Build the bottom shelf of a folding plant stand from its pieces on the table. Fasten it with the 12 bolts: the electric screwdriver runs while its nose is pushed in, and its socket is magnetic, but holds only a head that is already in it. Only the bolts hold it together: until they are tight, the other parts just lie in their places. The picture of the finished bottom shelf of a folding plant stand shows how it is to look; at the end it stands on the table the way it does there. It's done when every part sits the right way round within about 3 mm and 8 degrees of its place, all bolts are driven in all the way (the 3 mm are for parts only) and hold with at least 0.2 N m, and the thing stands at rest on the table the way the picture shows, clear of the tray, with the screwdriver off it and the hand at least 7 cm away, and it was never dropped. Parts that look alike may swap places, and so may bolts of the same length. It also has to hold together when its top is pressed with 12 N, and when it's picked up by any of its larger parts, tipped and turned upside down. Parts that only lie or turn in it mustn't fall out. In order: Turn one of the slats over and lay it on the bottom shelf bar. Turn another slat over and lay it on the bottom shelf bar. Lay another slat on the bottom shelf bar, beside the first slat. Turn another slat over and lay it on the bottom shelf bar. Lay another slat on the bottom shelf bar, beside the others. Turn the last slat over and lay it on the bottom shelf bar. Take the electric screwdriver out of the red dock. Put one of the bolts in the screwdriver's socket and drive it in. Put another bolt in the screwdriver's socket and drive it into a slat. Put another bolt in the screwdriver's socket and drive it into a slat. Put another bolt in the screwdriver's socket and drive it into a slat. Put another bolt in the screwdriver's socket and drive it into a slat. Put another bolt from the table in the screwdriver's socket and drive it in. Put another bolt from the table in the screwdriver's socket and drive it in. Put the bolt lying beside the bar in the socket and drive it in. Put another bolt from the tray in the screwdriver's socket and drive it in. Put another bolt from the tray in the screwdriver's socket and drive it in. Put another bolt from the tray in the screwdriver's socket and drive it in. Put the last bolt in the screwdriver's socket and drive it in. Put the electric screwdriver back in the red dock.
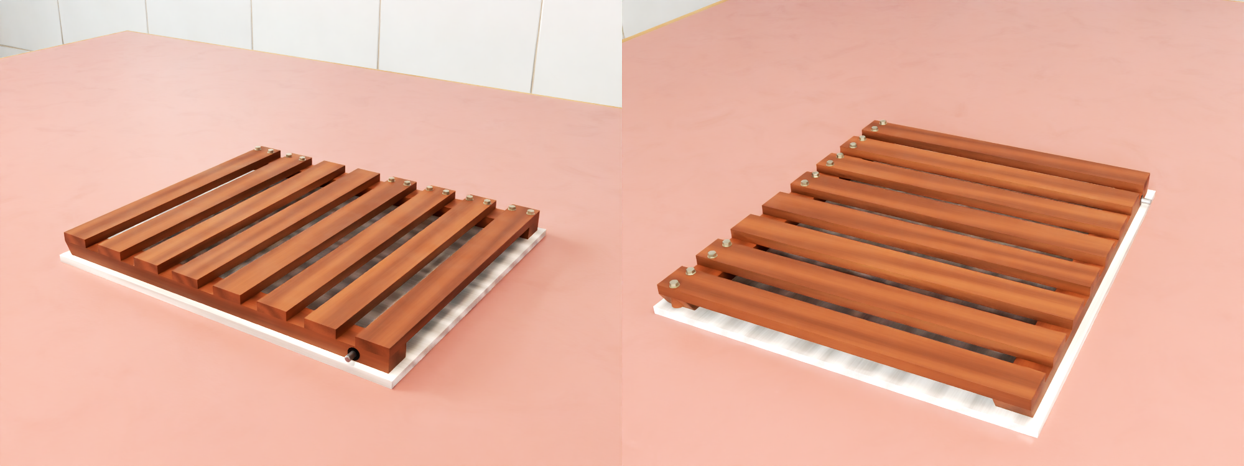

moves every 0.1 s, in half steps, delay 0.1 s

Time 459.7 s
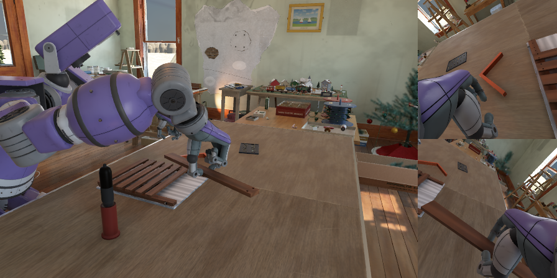C516 R500566396500600500569500572011t518528607i518564608m507545563r490544555e417541382 L455600567489599496401488493015t517474607i517432608m506456574r490460566e379557617

B513525500
B515528500
Rt499505498 B517531500
B518533500
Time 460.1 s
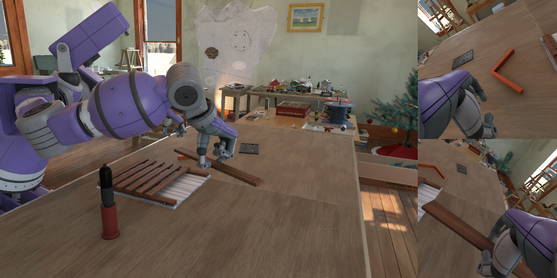C516 R506566409500600500569500572011t518528607i518564608m507545563r490544555e421541393 L460600579489599496401488493015t517474607i517432608m506456574r490460566e384557628

B519535500
B520537500
B520538500
B521539500
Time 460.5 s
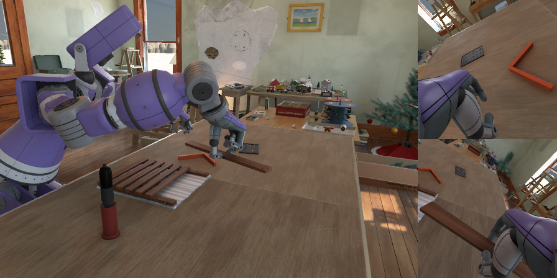C516 R512566425500600500569500572011t518528607i518564608m507545563r490544555e428541408 L467600596489599496401488493015t517474607i517432608m506456574r490460566e390557644

B521539500
B521539500
B520537500
B519535500
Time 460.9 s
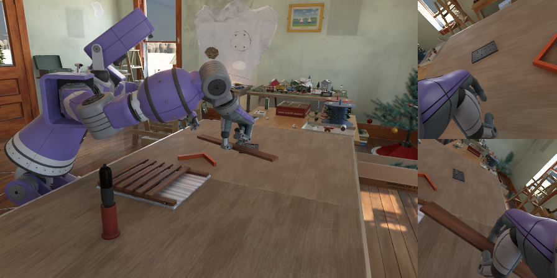C516 R520566443500600500569500572011t518528607i518564608m507545563r490544555e435541426 L474600613489599496401488493015t517474607i517432608m506456574r490460566e398557661

B518534500
B517532500
B516530500
B515527500
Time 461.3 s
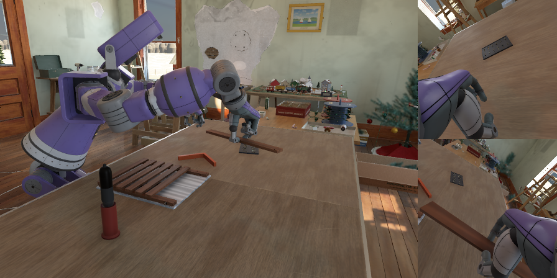C516 R526566458500600500569500572011t518528607i518564608m507545563r490544555e442541442 L480600629489599496401488493015t517474607i517432608m506456574r490460566e404557677

B513524500
B511520500
B509516500
B506512500
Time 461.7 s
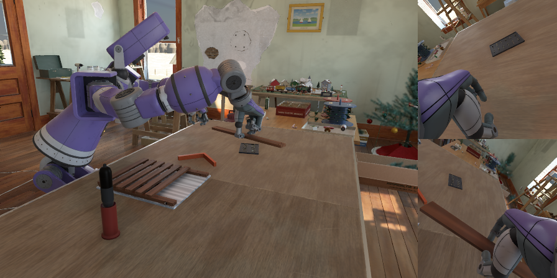C516 R530566468500600500569500572011t518528607i518564608m507545563r490544555e446541453 L484600638488599496401488493015t517474607i517432608m506456574r490460566e409557688

B504508500
hold
hold
hold
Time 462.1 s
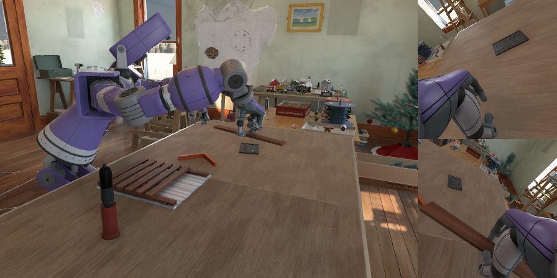C516 R531566472500600500569500572011t518528607i518564608m507545563r490544555e448541457 L486600642488599496401488493015t517474607i517432608m506456574r490460566e410557692

hold
hold
hold
hold
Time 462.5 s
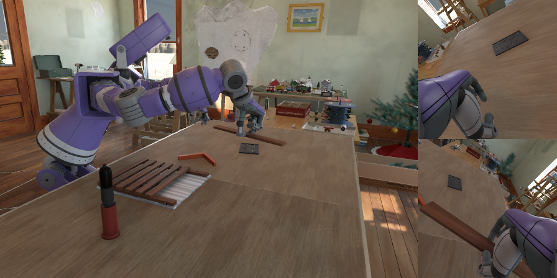C516 R531566471500600500569500572011t518528607i518564608m507545563r490544555e448541456 L486600642489599496401488493015t517474607i517432608m506456574r490460566e410557692

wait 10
R498502502500498500500
R492504503500492500500
R482510505502482500500
R473516510504472500500
R467520511504466500500
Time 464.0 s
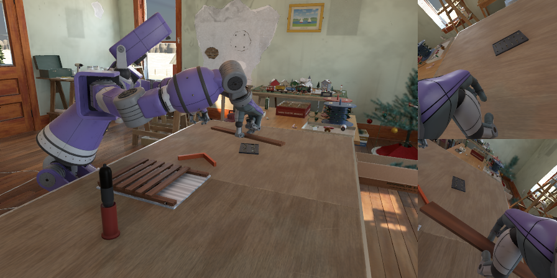C516 R529567472500600500564500577011t518528607i518564608m507545563r490544555e447542456 L486600642489599496401488493015t517474607i517432608m506456574r490460566e410557692

R463522513504464502500
R461522511504464502500
R461524511504464502500
R461524511504464500500
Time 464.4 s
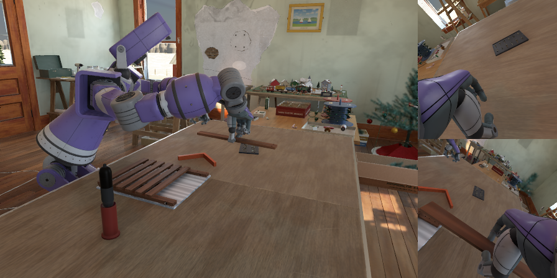C516 R522572475499600503542498591011t518528607i518564608m507545563r490544555e445544455 L486600642489599496401488493015t517474607i517432608m506456574r490460566e410557692

R461524513504462500500
R461524513504462502500
R463522513504464502500
R465524513504464502500
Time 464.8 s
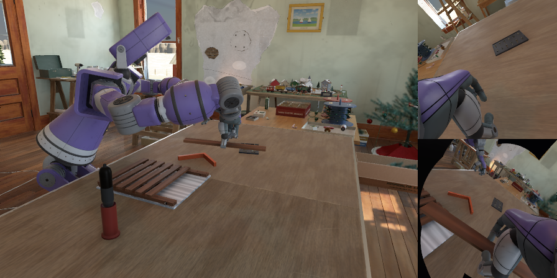C516 R514576477498600505519496598011t518528607i518564608m507545563r490544555e444546454 L486600641489599496401488493015t517474607i517432608m506456574r490460566e410557692

R463526513504462502500
R463526513506462502500e498504500
R463524511504464502500
R465520513504464502500
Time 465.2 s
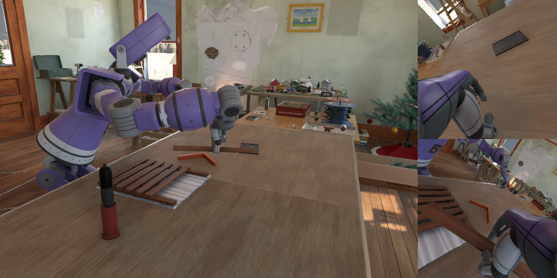C516 R505582480494600507488492599011t518528607i518564608m507545563r490544555e443548454 L486600642489599496401488493015t517474607i517432608m506456574r490460566e410557692

R465524515504464502500i501493496
R465524513504464500500
R465522511504464500500
R465522513504464502500
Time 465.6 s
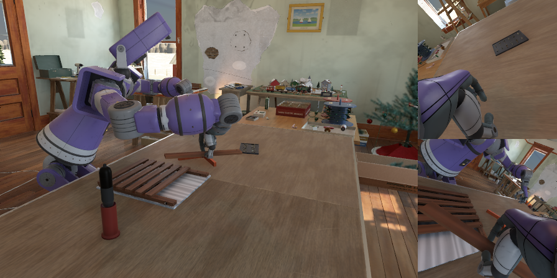C516 R498587483492599508465490593011t518528607i518564608m507545563r490544555e442550453 L486600642489599496401488493015t517474607i517432608m506456574r490460566e410557692

R465522513504464502500
R465522513504464502500
R463522513504464500500
R463524513504464500500
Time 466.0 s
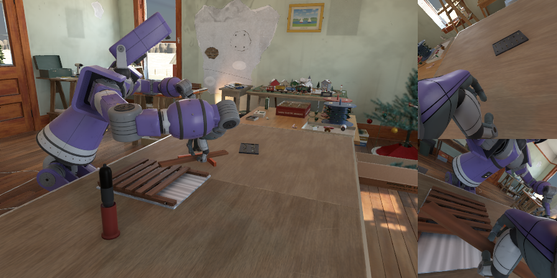C516 R489592486489599508439487578011t518528607i518564608m507545563r490544555e442552453 L486600641489599496401488493015t517474607i517432608m506456574r490460566e410557692

R463522513504464502500
R463524515504464502500e498502500
R465528515504464500500
R469532512504468500500
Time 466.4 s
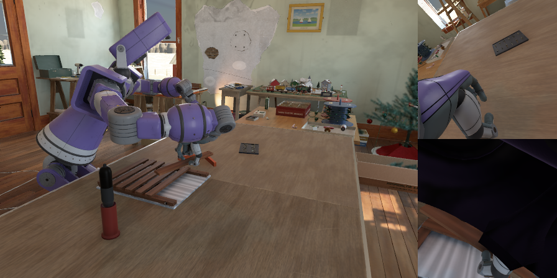C516 R481597489486599508420484558011t518528607i518564608m507545563r490544555e441553453 L486600642489599496401488493015t517474607i517432608m506456574r490460566e410557692

R475540508502474502500
R486544505502484502500
R494538504
R500526500500498500500
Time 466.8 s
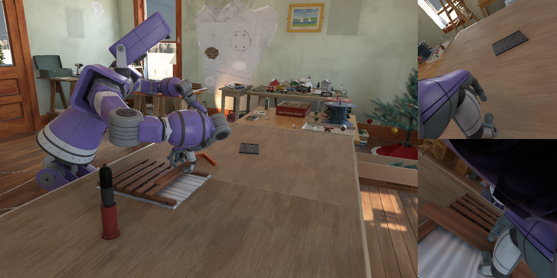C516 R476605491484598507410483541011t518528607i518564608m507545563r490544555e441556454 L486600642489599496401488493015t517474607i517432608m506456574r490460566e410556692

R500514500
hold
hold
hold
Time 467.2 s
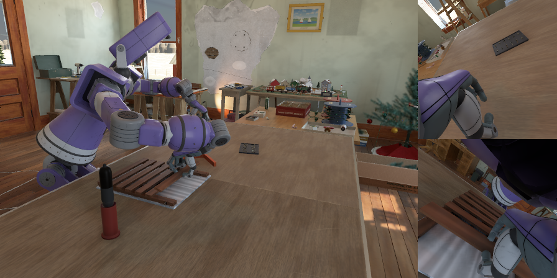C516 R475609491484598507410482540011t518528607i518564608m507545563r490544555e442557454 L486600641489599496401488493015t517474607i517432608m506456574r490460566e410556692

hold
hold
hold
hold
hold
hold
hold
hold
hold
hold
hold
Ri501493497
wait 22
Rt499505498
hold
hold
hold
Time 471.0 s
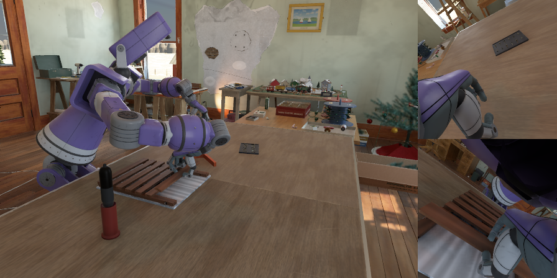C516 R475609491484598507410483540011t517528607i518564608m507545563r490544555e442557454 L486600641489599496401488493015t517474607i517432608m506456574r490460566e410556692

hold
hold
R500504500500500498500
R500512500498500496500
R500520500496500496500
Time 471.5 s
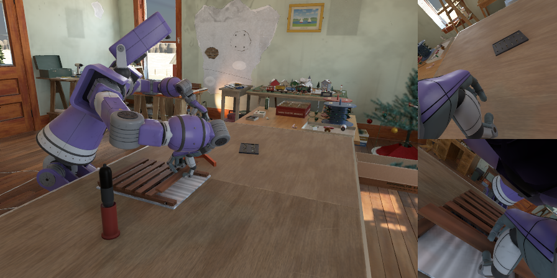C516 R476610491485599506410484540011t517528607i518564608m507545563r490544555e441557454 L486600642489599496401488493015t517474607i517432608m506456574r490460566e410556692

R500522500498498496500
R500522500498498494500
R498520500498498494500
R498512500498500496500
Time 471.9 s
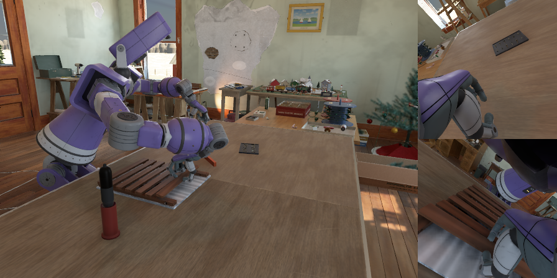C516 R476614491489599505409488540011t517528607i518564608m507545563r490544555e441558454 L486600641489599496401488493015t517474607i517432608m506456574r490460566e410556692

R500506500
hold
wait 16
Rt500505497
hold
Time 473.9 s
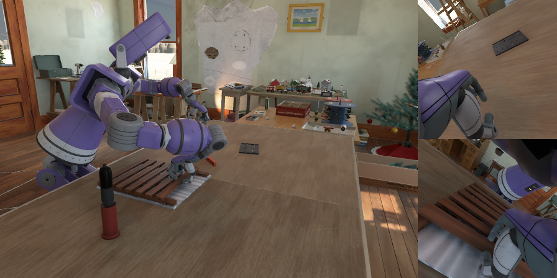C516 R476616491490599504409489540011t517528607i518564608m507545563r490544555e440558454 L486600641489599496401488493015t517474607i517432608m506456574r490460566e410556692

hold
hold
R500500500500500502500
R500502498498500504500
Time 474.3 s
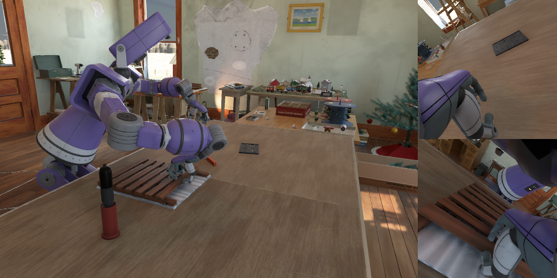C516 R476616491490599504409489540011t517528607i518564608m507545563r490544555e440558454 L486600641489599496401488493015t517474607i517432608m506456574r490460566e410556692

R502504498498502504500
R500504500500502504500
R500504500
R500504500
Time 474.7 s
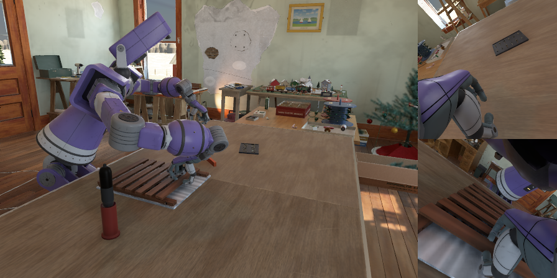C516 R476616491487599503410487541011t517528607i518564608m507545563r490544555e441559454 L486600641489599496401488493015t517474607i517432608m506456574r490460566e410556692

hold
R500502500
hold
hold
hold
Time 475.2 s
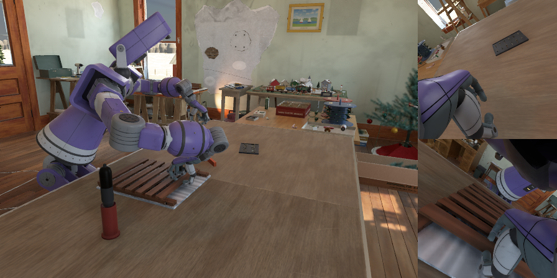C516 R476617491487599503410487541011t517528606i517565608m507545563r490544555e441559455 L486600642489599496401488493015t517474607i517432608m506456574r490460566e410556692

hold
hold
hold
hold
hold
hold
Rt501505498
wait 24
Rt501504498
hold
hold
hold
hold
hold
hold
hold
hold
hold
hold
hold
hold
hold
hold
R498500502
hold
hold
hold
hold
hold
hold
hold
Ri501492496
hold
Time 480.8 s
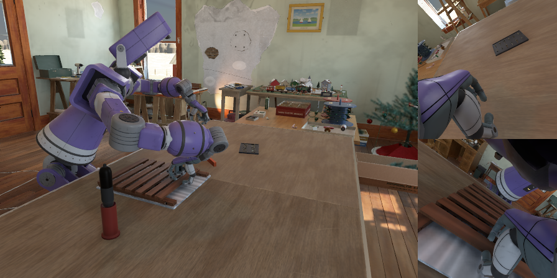C516 R475617491487599503410486541011t518528606i518564608m507545563r490544555e441559454 L486600642489599496401488493015t517474607i517432608m506456574r490460566e410556692

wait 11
Rt500504498
hold
hold
hold
hold
hold
R502502500
R502504500500498500500
hold
R502502498
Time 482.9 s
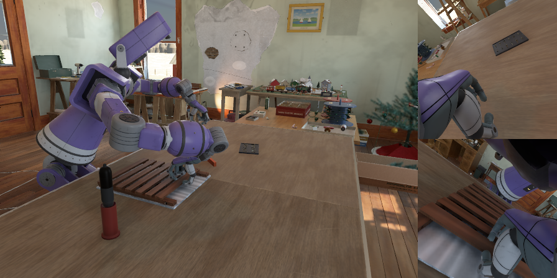C516 R476617491487599503409487540011t518528606i518564608m507545563r490544555e442559455 L486600642489599496401488493015t517474607i517432608m506456574r490460566e410556692

Rt499504499
hold
hold
hold
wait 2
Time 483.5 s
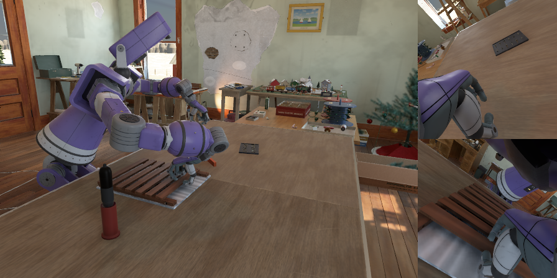C516 R476617491487599503409487540011t517528607i518564608m507545563r490544555e442559455 L486600642489599496401488493015t517474607i517432608m506456574r490460566e410556692

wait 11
Rt500503499i501493497
Rt500502499i501494497
Rt500501500i501495498r500499501
R500502500i501496498m500500501r500499502
Ri501497499m500500502
Rt500500499i500499500m500500501r500501500
Rt500500499i499500500m500500499r500501498
R500500500t500499500i500501500
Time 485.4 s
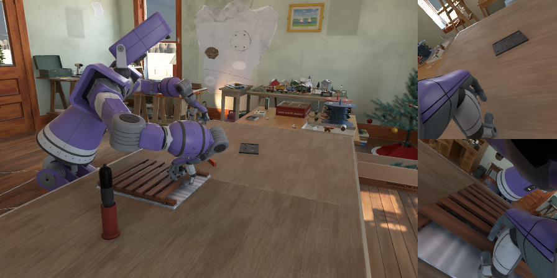C516 R476617491487599503409487540012t517528606i518564608m507545564r490543557e442560455 L486600642489599496401488493015t517474607i517432608m506456574r490460566e410556692

Rt500498500i500503500m500500499r500500499
Rm500500501r500499501
Rm500499504r500498504
Rm500499505r500498505
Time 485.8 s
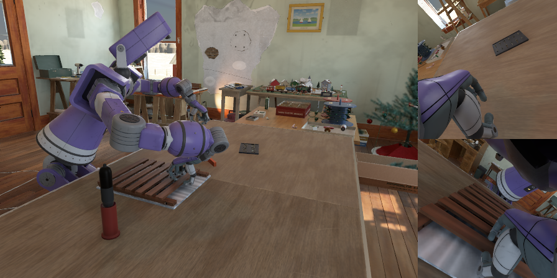C516 R476617491487599503409486540015t517526606i518567608m507545564r490543556e442560455 L486600642489599496401488493015t517474607i517432608m506456574r490460566e410556692

hold
hold
hold
hold
Ri499501500
hold
hold
hold
hold
hold
hold
hold
hold
hold
Ri500499500
hold
hold
hold
Ri500501500
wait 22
Ri500500501
hold
hold
R500500500
hold
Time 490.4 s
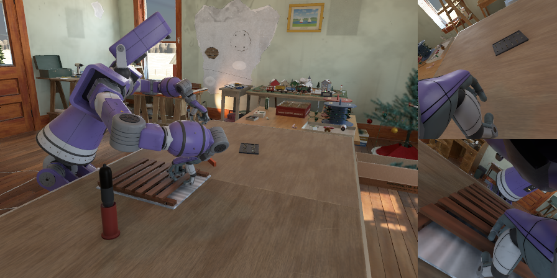C516 R476617491487599503409486540015t517526606i517567607m507544568r490541560e442560455 L486600641489599496401488493015t517474607i517432608m506456574r490460566e410556692

Ri500500499
hold
hold
Rm500500503r500499503
Rm500500504r500499504
Rm500500505r500499504
Rr500500503
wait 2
